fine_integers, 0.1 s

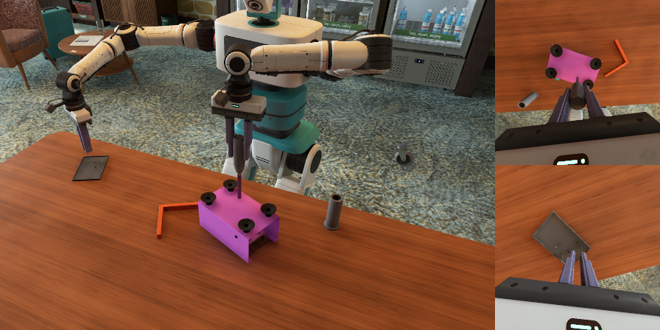R 473 -505 61, 0 0 -100, -27 -96 0, 13. L 436 156 265, 1 0 -100, 26 -97 0, 32. Base. Camera 1131 640 837, -68 -44 -59, -55 83 0
47324,-50480,6150,-31110,4342,-7,1325,43626,15635,26504,31141,4084,99,3194,0,0,0

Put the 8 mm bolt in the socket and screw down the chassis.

47341,-50479,6142,-31112,4341,-3,1325,43636,15635,26110,31129,4089,31,2196,-3,5,-1
